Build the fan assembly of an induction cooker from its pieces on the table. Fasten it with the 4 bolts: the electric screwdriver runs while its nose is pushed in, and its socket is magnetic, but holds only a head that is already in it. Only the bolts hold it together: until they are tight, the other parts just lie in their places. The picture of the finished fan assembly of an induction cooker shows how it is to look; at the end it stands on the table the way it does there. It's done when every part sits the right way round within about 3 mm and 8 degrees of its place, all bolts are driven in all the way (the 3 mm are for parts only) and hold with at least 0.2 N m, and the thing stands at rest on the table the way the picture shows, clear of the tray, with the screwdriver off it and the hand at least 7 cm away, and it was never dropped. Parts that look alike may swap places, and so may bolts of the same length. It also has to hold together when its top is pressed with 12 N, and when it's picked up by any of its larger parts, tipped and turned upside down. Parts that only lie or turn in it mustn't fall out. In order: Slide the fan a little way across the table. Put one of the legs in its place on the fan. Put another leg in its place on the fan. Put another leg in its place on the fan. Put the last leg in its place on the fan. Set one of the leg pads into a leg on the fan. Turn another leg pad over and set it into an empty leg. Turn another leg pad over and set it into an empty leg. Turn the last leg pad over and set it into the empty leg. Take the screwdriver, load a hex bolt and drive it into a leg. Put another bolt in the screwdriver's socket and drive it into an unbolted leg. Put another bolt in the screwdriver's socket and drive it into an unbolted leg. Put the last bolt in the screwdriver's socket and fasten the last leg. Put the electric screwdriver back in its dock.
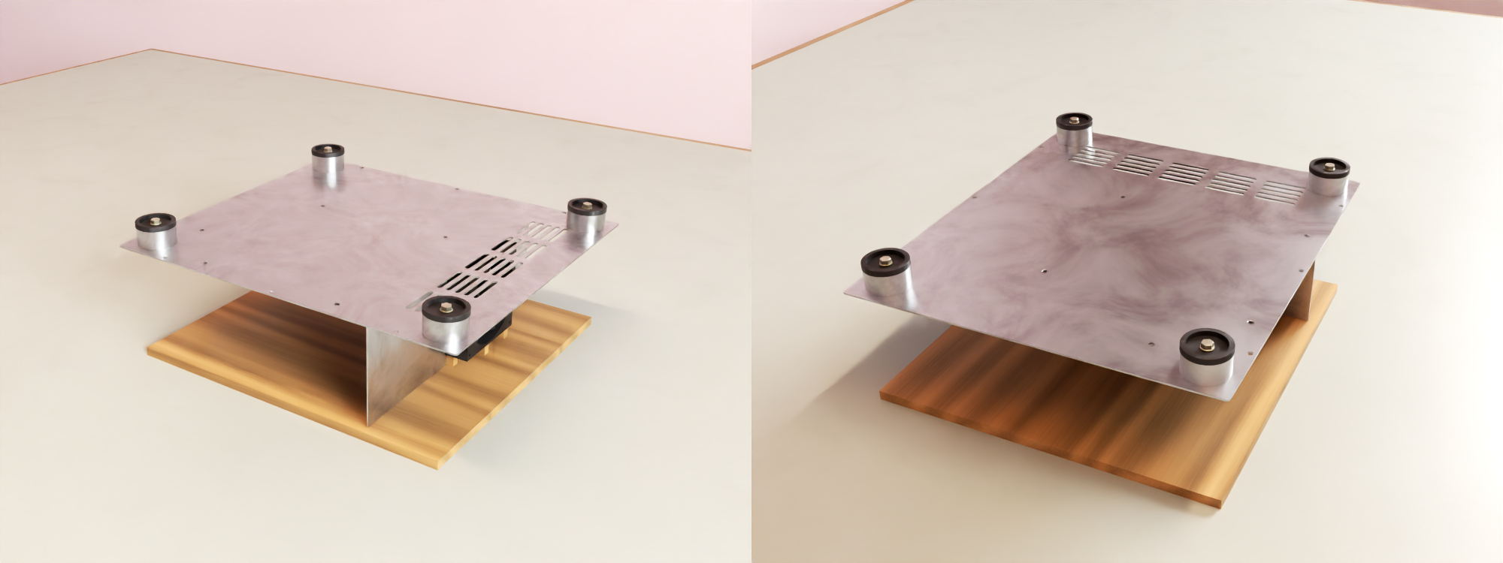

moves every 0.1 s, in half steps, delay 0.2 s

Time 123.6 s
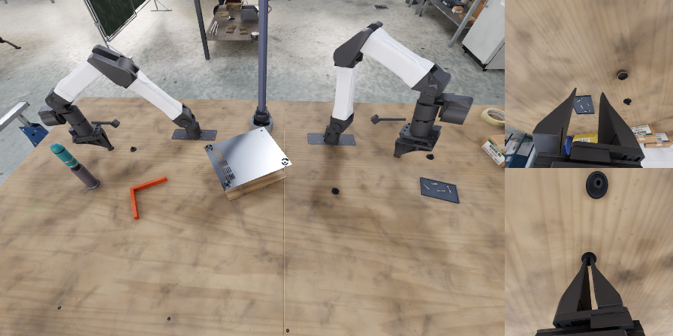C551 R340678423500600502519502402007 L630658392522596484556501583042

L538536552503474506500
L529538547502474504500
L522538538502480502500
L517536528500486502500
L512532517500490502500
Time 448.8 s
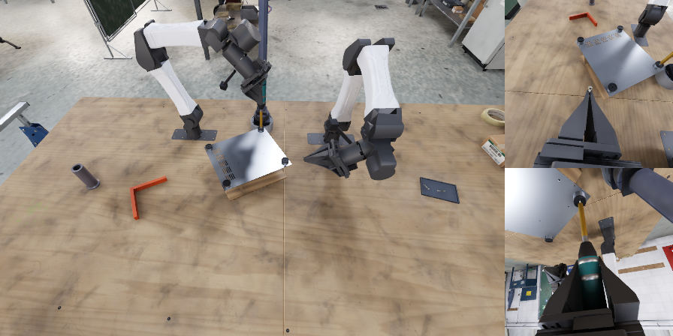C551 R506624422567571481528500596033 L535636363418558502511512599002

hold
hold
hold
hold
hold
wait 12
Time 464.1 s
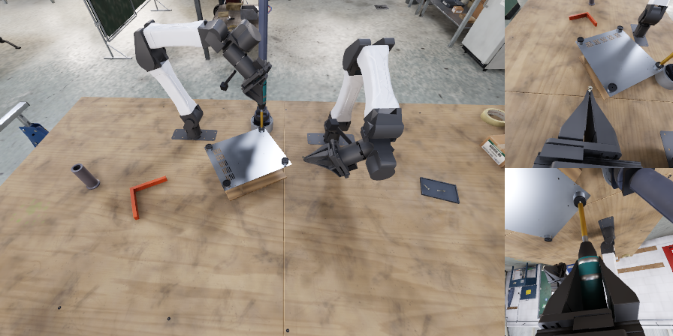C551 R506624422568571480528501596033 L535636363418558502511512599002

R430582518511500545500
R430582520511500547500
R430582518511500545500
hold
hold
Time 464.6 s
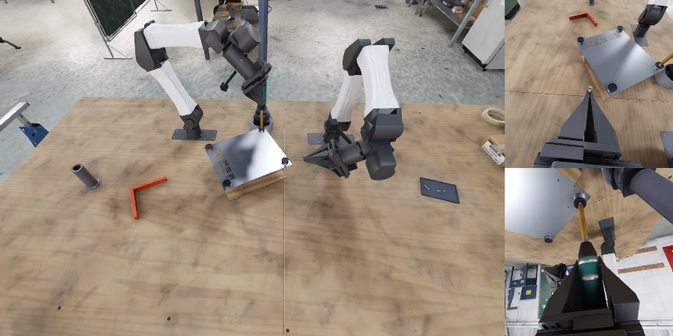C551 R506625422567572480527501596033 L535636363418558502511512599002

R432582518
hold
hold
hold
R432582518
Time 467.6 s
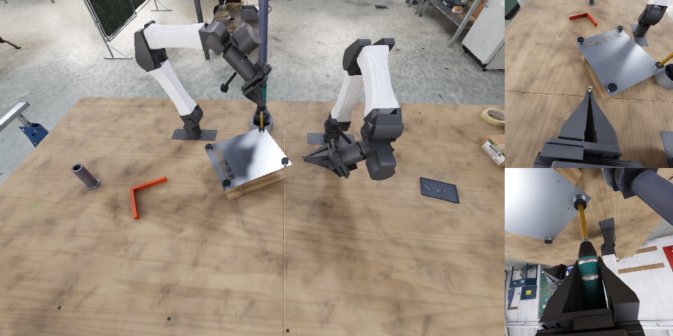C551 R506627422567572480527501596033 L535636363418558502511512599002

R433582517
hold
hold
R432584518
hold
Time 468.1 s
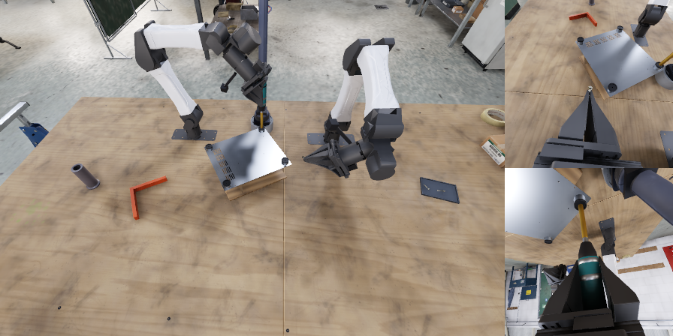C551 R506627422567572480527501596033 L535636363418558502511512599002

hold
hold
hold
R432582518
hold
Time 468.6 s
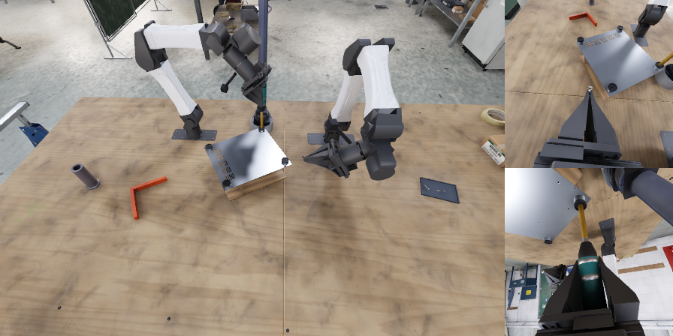C551 R506627422567572480527501596033 L535636363418558502511512599002

hold
hold
hold
hold
R432582518
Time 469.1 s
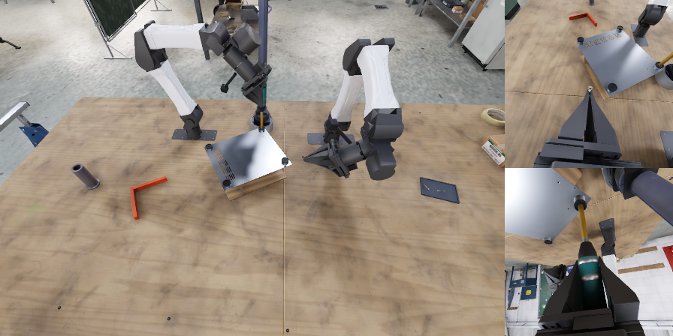C551 R506627422567572480527501596033 L535636363418558502511512599002

hold
R432582518
hold
hold
hold
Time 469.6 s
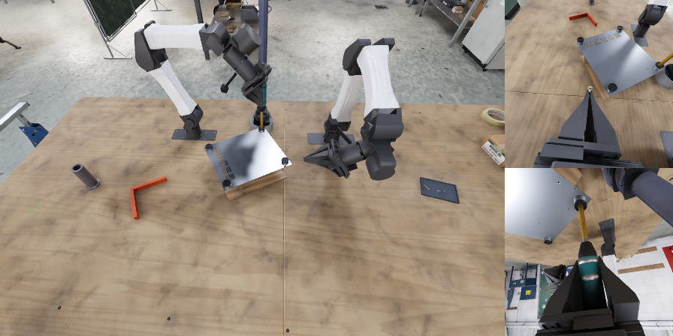C551 R506627422567572481527501596033 L535636363418558502511512599002

hold
hold
hold
hold
hold
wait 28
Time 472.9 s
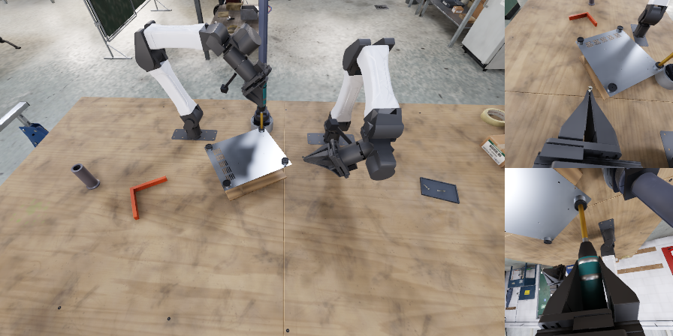C551 R506627422567572481527501596033 L535636363418558502511512599002

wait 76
R431580516
R443566512508500537500 L492502499500504502500
R457550511505500528500 L484506500502510504500
R470534505504500518500 L476514501503518506500
R484518502501500510500 L470518499501522508500
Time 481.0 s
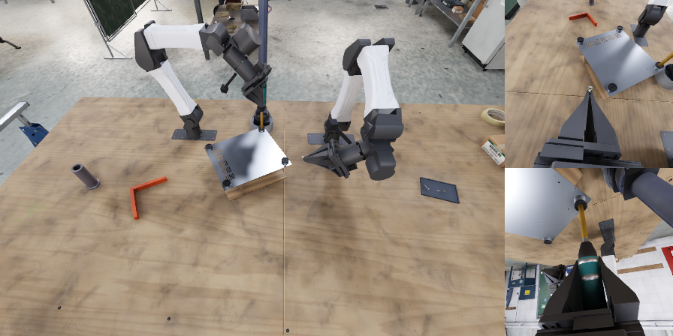C551 R506627422568571481527501596033 L534636363418557504513512598002

R500496500500500500500 L464520502501524510500
R513476493497500490500 L462520504503526510500
R517466486500498482500 L464516506503524510500
R516460478505496473500 L469512507503520510500
R511454471512496464500 L471504509503514508500
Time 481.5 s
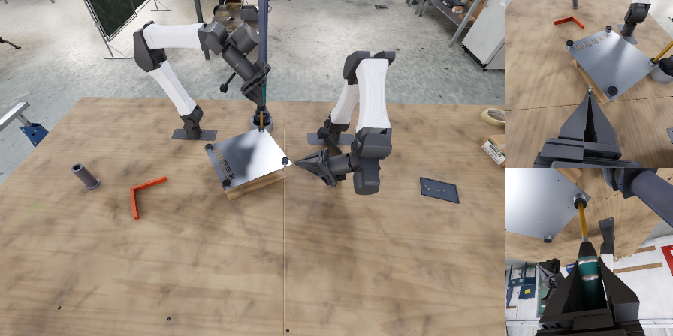C551 R506626422569570481527501596033 L527642364418553520530511595002

R506452465516496458500 L473500507503512506500
R502454466519494458500 L479492506
R502456468518494458500 L486488504
R501462470518494462500
R499468472518492464500
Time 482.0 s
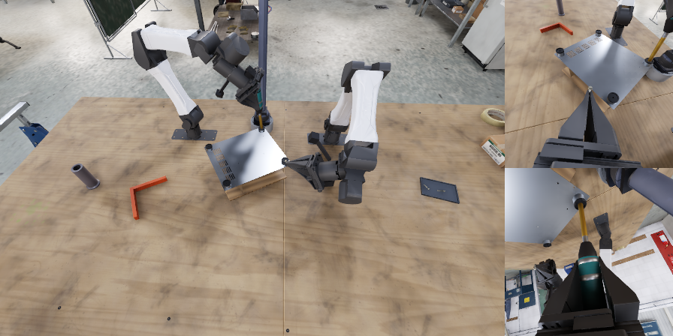C551 R502626416577564495524479595033 L522642366418550529539511591002

R498470478515494470500
R498470486512494477500
R505460489504496481500 L498494498
R509452491498496486500 L500496498
R511438493
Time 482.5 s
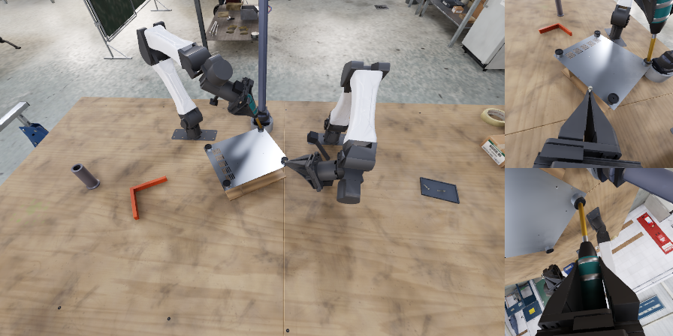C551 R498628412584554506520460589033 L521642366418550529539511591002

R511424493493496487500 L498498500
R511418487486498481500
R512422479479498476500 L500500498
R511436469473498475500
R510446463467498473500 L498500500
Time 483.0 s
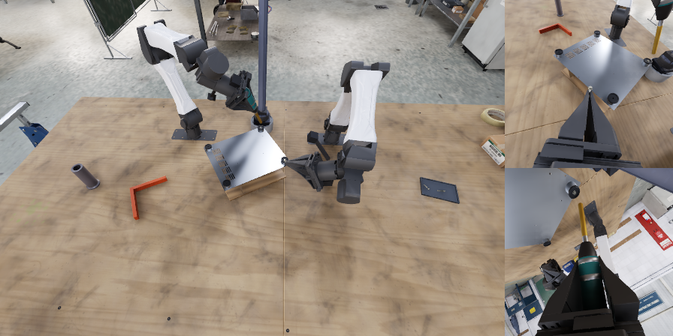C551 R498619410585553504520461590033 L522642366418550529539511591002

R509446455461498472500
R509448451457500471500 L502500498
R510454449455502471500
R511458451455502473500 L500502500
R509454451453502473500
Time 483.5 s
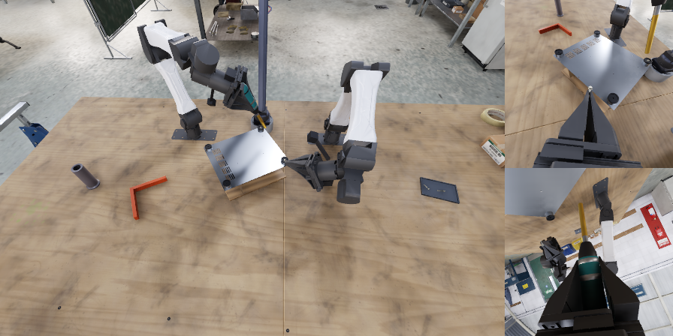C551 R498614400590542491519480596033 L522642366418550529539511591002

R508448449453504473500
R509444451451504475500
R509442453451504475500
R507442457453504477500
R506442459455504479500
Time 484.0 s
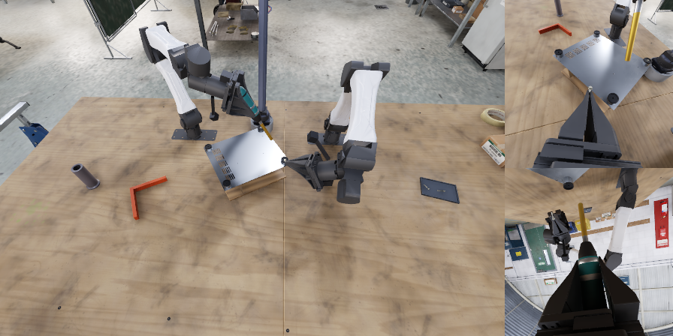C551 R500612389594526478522505597033 L522642366418550529539511591002

R508446463460504480500
R510452463464504482500
R514462466468502485500
R519468472472502485500
R518470478
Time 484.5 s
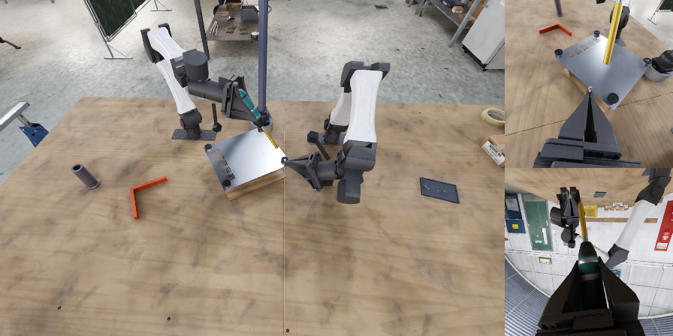C551 R501610381595514471526522594033 L522642366418550529539511591002

R514468484481500488500
R513462491
R511458493
hold
hold
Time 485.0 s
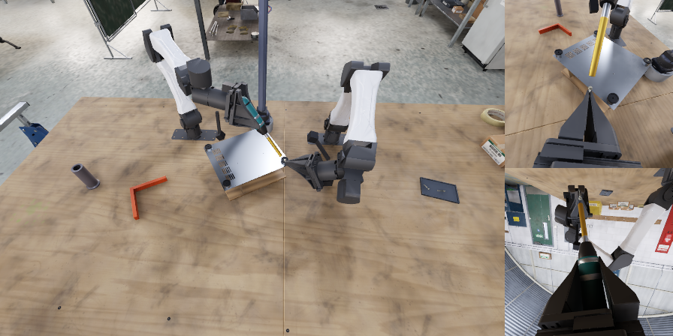C551 R504613378595511469527525593033 L522642366418550529539511591002

hold
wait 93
L498500500
R506450495 L496496502500500500500
R504448496 L494494505
R504448498483500488500 L493490507500500500500
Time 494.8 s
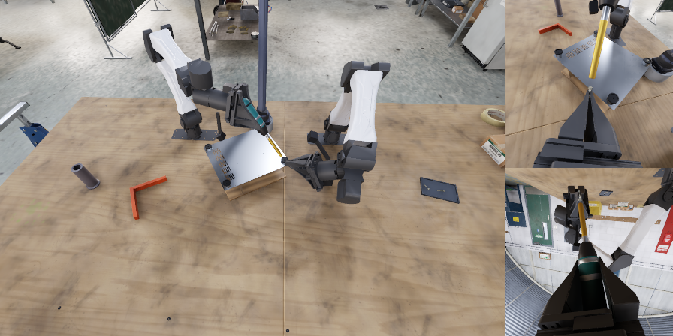C551 R504613377595512469527525593033 L522642366418550529539511591002

L493488509
L495486507
R504452498 L495488507
R504458498485500490500 L495486507
R504464500487500491500 L493484507500500504500
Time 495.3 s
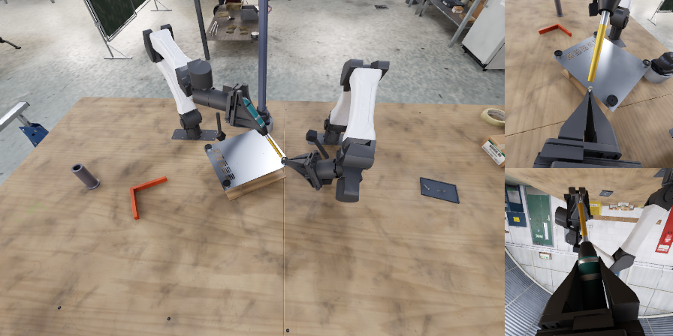C551 R504613377594512469527525593033 L521641367418550529539510591002

R504470498489500493500 L493482507503500506500
R504472498491500493500 L493482507503500506500
R504472498 L495484509501500506500
R504472498491500493500
L493484507503500506500
R504472498 L490484501
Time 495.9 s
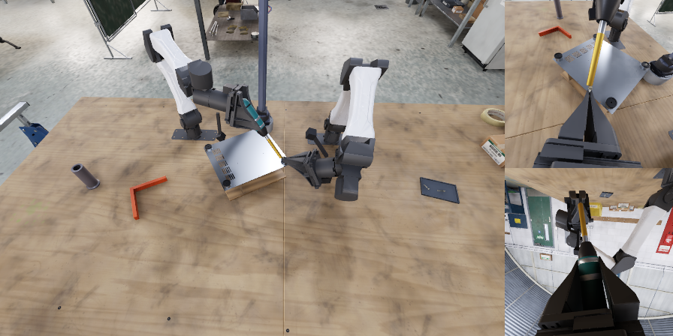C551 R503614377594513469528524593033 L520640368418549530539511591002

L490484499503500508500
L488482497
L486482500
L486482504
L489482509
L491482511
L489484511
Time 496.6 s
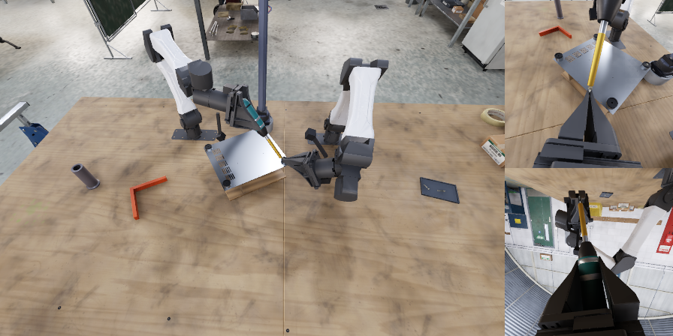C551 R504614377594513469528524593033 L520640367418549529539511591002

L487484507
L486484504
L488486501
L490486503503500506500
L490486505502500504500
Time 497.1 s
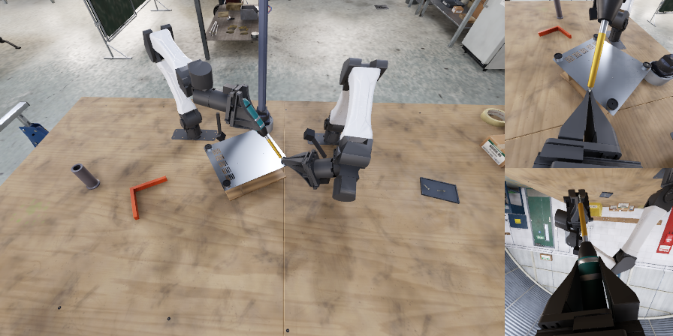C551 R504614377594513469528524593033 L519641368418549530539511591002

L493486507500500498500
L495484509495498492500
R504468498489500491500 L495480507491498487500
R506464499491502489500 L495480507488496483500
R506462499492506485500 L495478509490496481500
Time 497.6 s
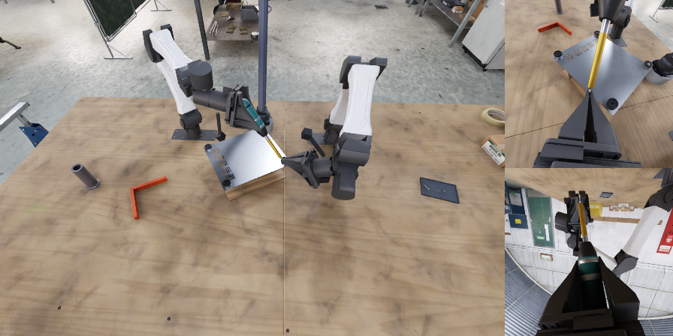C551 R504614377594513469528524593033 L519641368421555527539510592002

R504458500496512482500 L495478507488498483500
R504456500500516480500 L493478507491500489500
R504454498503520475500 L490476505493500495500
R504454498507524473500 L492476505496500498500
R504452500509528471500
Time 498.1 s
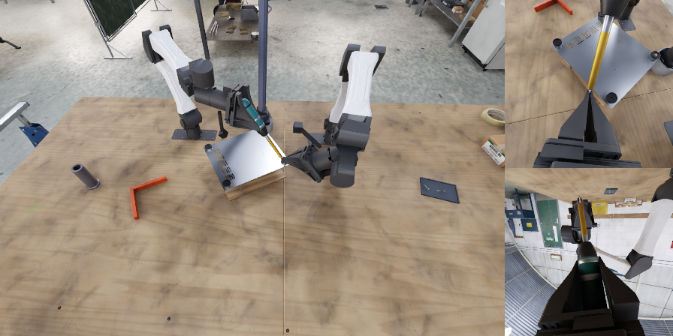C551 R504614377591510459539513591033 L519640368431569521538511592002

R504454502511528471500 L491478509
R504458502513528472500 L491480509501500506500
R502458502515528472500 L493482507
R502462502515528472500
R504462502515528472500 L493484509503502506490
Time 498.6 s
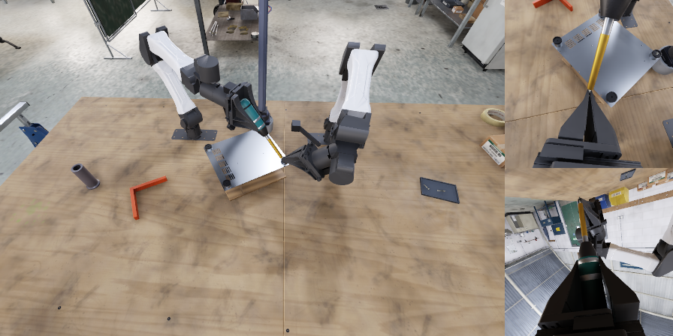C551 R503614377579509439562491578033 L519640368432570520538511592000

R506460503517528472500
R506458503517528472500
R506456501517528472500 L492484503501500508500
R508458499517528470500
R510458497517528470500 L494484503499500508504
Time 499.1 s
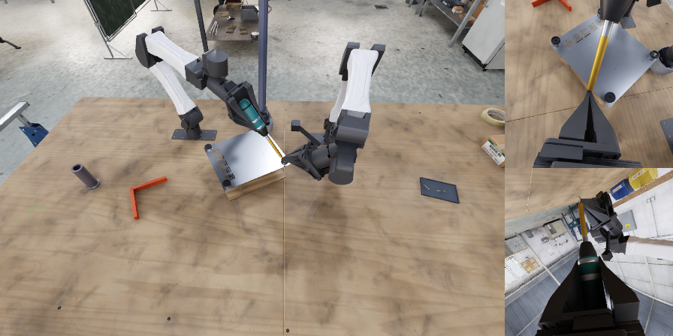C551 R503614377562514423577468556033 L519640368432570521538510592002

R512458497515526470500 L494486503499500506490
R512450497511522471500 L494488505
R510440497501514472500 L498494502500500502500
R500500500494492505500 L500500500500500500500
R502500500
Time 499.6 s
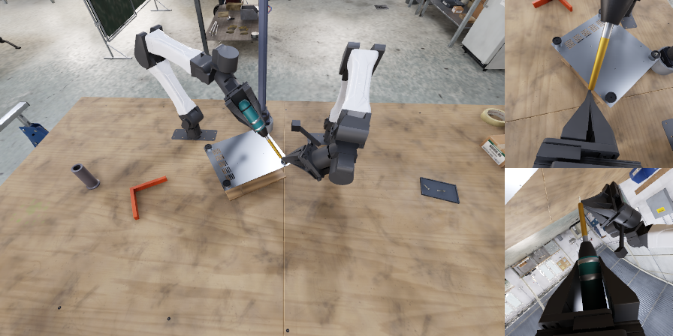C551 R502615377546521414582453533033 L519640368432570520538511592000

hold
hold
hold
hold
hold
hold
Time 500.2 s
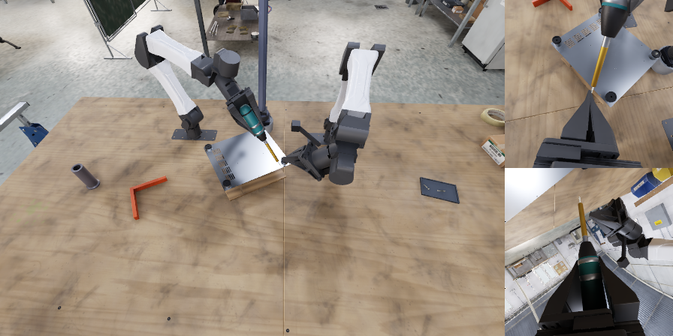C551 R501620378549526417584461538033 L519640368432571520538510592000

hold
hold
hold
hold
hold
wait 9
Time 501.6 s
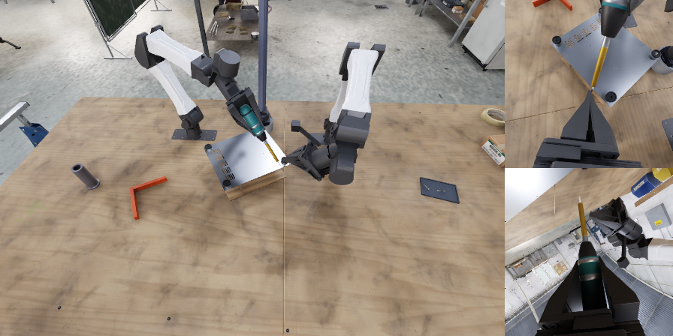C551 R501620378549526417584461538033 L519640368432571520538510592000

hold
hold
hold
hold
hold
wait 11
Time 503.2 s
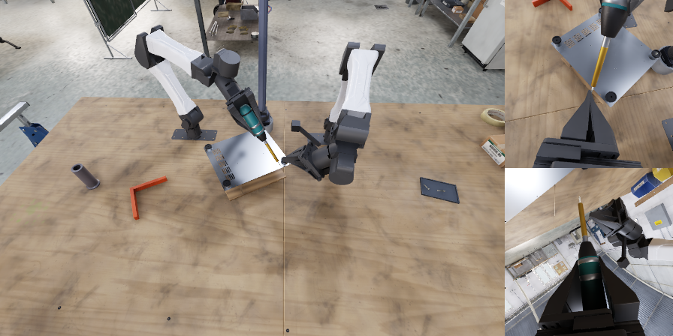C551 R501620378549526417584461538033 L519640368432571520538510592000

hold
hold
hold
hold
hold
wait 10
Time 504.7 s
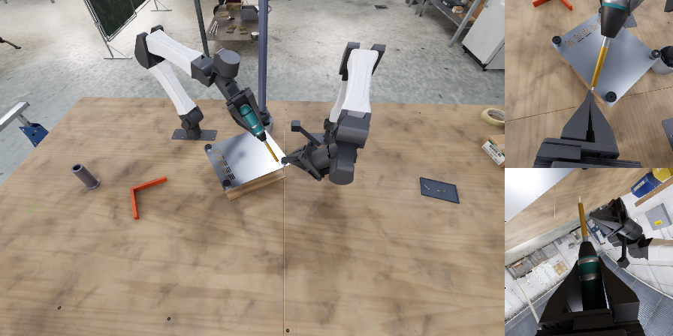C551 R501620378549526417584461538033 L519640368432571520538510592000

hold
hold
hold
hold
hold
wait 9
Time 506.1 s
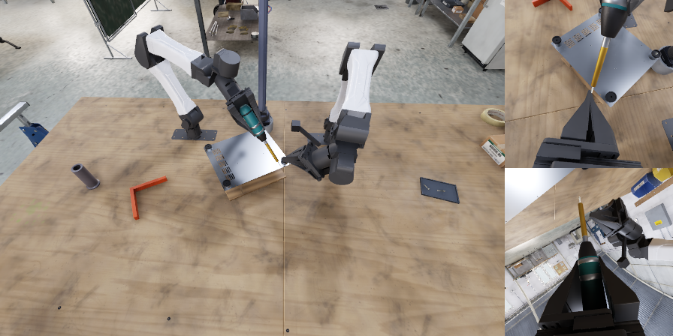C551 R501620378549526417584461537033 L519640368432571520538510592000

hold
hold
hold
hold
hold
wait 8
